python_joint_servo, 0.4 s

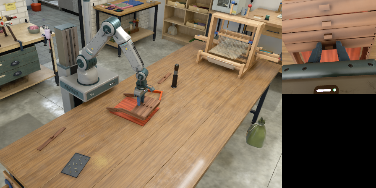R joints -3 33 12 118 -12 30 15, 488 96 848, 0 0 -100, 15 -99 0, 36. Torso joints 506. Base. Camera 1355 -1029 1863, -51 66 -55, 77 63 4
arm.servo_j([-0.049, 0.571, 0.207, 2.066, -0.218, 0.532, 0.262])
arm.gripper.move(0.036)
torso.move(0.506)
base.move(0.000, 0.000, 0.000)

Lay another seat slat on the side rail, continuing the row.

arm.servo_j([-0.041, 0.533, 0.216, 2.065, -0.199, 0.571, 0.263])
